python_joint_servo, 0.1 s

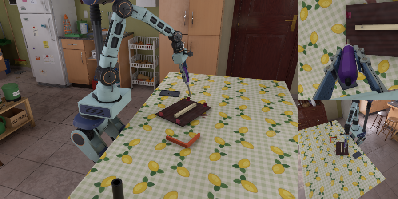R joints -48 15 -7 110 -2 39 52, 419 330 197, 24 15 -96, -14 -97 -19, 28. Torso joints 278. Base. Camera 677 -1083 726, -31 85 -43, 94 33 -3
arm.servo_j([-0.838, 0.254, -0.123, 1.914, -0.029, 0.688, 0.910])
arm.gripper.move(0.028)
torso.move(0.278)
base.move(0.000, 0.000, 0.000)

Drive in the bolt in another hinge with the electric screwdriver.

arm.servo_j([-0.767, 0.390, -0.123, 1.661, 0.007, 0.911, 0.818])
arm.gripper.move(0.001)
